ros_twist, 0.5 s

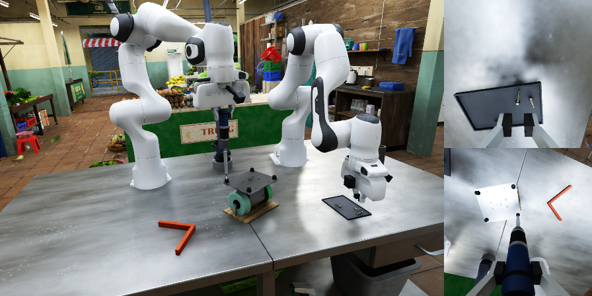R 414 -90 357, 1 1 -100, 31 -95 0, 31. L 568 345 54, 0 1 -100, 99 -13 0, 15. Camera 1300 -319 541, -92 23 -31, 25 97 -5

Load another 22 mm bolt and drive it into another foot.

right_twist: {linear: {x: -0.002, y: 0.000, z: -0.005}, angular: {x: 0.00, y: 0.00, z: 0.00}}
right_gripper: {position: 0.000}
left_twist: {linear: {x: -0.006, y: -0.028, z: -0.046}, angular: {x: 0.00, y: 0.00, z: -0.19}}
left_gripper: {position: 0.015}
